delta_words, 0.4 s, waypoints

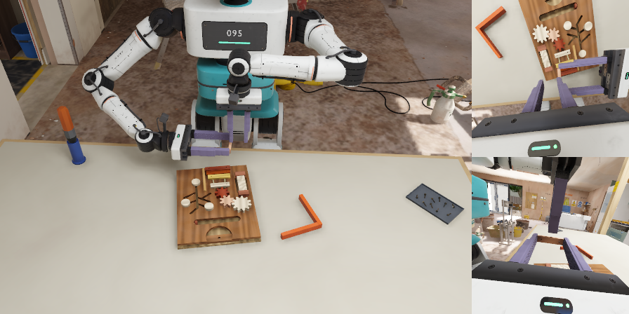R -28 825 1008, 100 1 -6, -6 -1 -100, 68. L 10 795 1003, 0 100 -1, -100 0 3, 34. Base. Camera 975, 0 66 75, 100 0 0

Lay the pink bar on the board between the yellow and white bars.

R left 4 down 12 near 7 tipaway 1 cw 1 tipleft 17 close 4 L right 85 down 11 near 15 ccw 6 open 41
